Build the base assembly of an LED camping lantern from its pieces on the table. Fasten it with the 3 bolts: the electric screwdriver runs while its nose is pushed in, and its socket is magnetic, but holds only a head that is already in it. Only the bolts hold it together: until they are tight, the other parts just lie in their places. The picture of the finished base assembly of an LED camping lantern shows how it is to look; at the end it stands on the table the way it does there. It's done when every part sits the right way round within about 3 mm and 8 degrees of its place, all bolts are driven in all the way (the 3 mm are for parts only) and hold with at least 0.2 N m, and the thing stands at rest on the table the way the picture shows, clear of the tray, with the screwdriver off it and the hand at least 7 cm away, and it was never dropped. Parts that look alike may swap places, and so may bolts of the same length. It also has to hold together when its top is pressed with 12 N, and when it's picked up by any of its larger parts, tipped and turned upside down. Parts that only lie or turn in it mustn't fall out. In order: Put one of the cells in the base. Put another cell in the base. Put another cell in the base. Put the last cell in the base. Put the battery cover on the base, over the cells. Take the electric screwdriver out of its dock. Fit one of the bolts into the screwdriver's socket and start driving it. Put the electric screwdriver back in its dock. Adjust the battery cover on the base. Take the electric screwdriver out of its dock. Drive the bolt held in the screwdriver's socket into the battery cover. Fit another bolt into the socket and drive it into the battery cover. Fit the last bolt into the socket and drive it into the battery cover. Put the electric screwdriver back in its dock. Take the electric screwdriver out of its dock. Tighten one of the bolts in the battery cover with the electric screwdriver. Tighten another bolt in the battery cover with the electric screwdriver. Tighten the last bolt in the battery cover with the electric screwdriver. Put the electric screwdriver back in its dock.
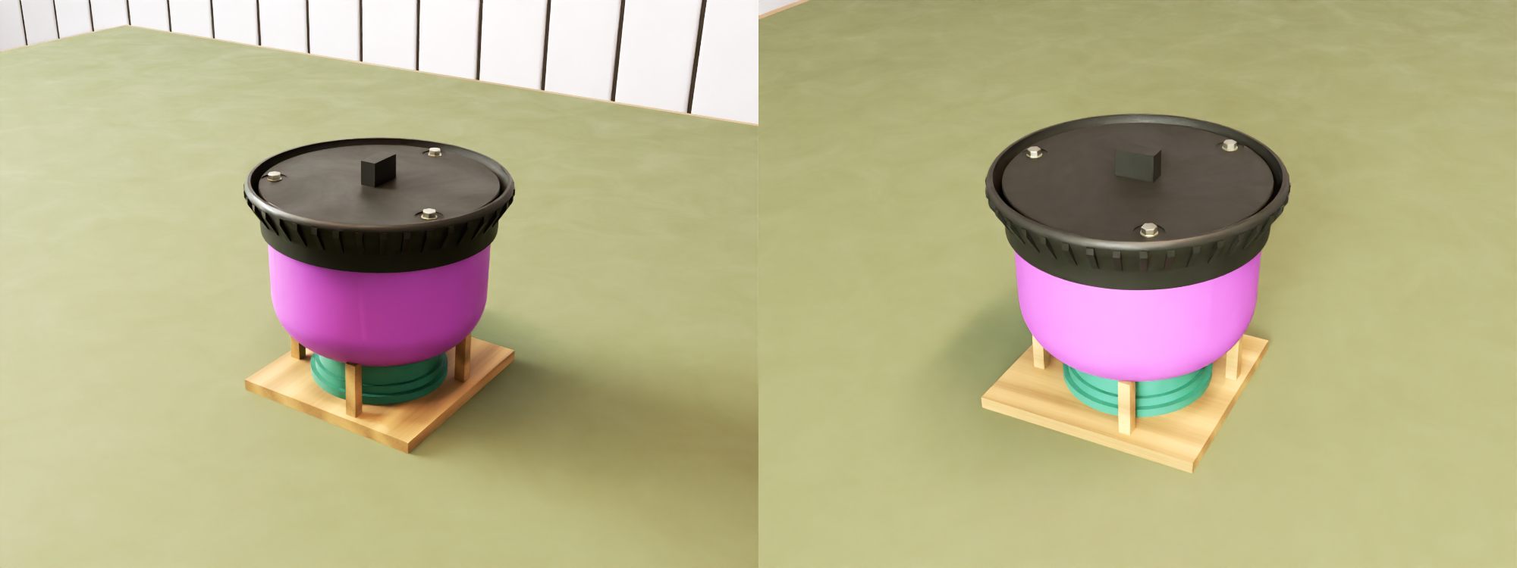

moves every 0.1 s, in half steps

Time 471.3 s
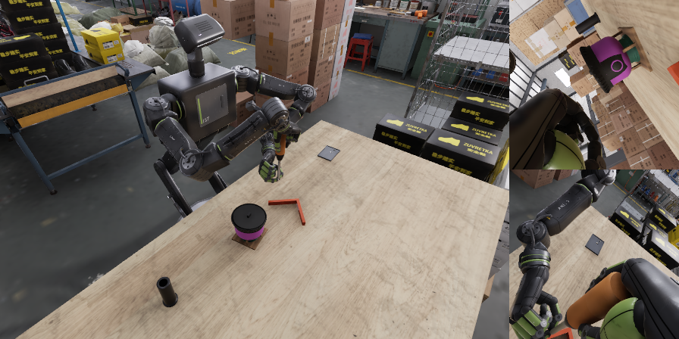C539 R523645459494600505559500581027t514527624i524571625m506567625r490543556l478542551e453637424 L522685458561514422579502561000t518462606i519449608m507457573r490460566l479461559e557645562

Lt500494497i501506496m500500497
Lm500500497r500500497l500500498
Lt501493497i502507496m500500497r500499498l500500498
Lt501492496i502507495r500499498
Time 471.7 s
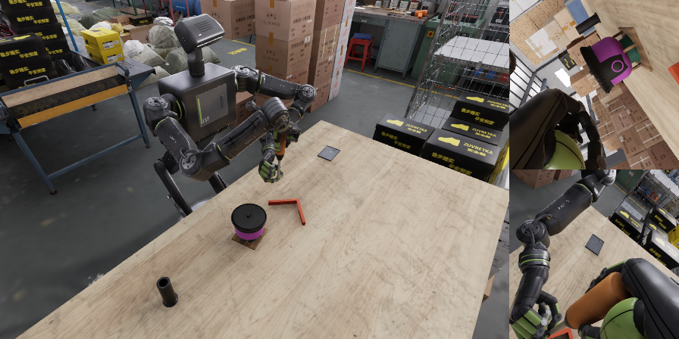C539 R523645459494600505559500581027t514527624i524571625m506567625r490543556l478542551e453637424 L522685458561514422579502561000t518461606i520449608m507457570r490460563l479460556e557644562

Li501508495m500499498r500499498l500499498
R496496501 Lt501491495m500499498r500499498
Li498508495r500499498
Lt502490495i501509494l500500499
